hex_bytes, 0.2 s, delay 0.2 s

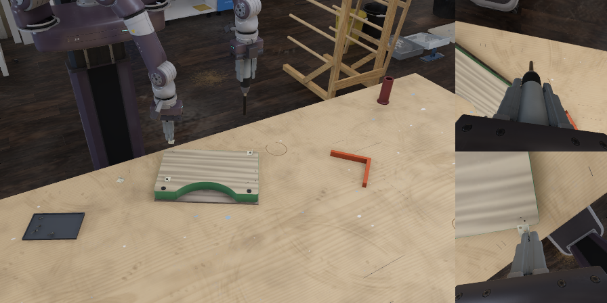R -195 806 1108, 0 100 0, -100 0 5, 1. L 54 648 1220, 0 100 0, 89 0 46, 32. Base. Camera 899, 0 62 78, 100 1 0

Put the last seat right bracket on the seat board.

8137F58B78257FB7FFFFF800800800800800800C3B800800800
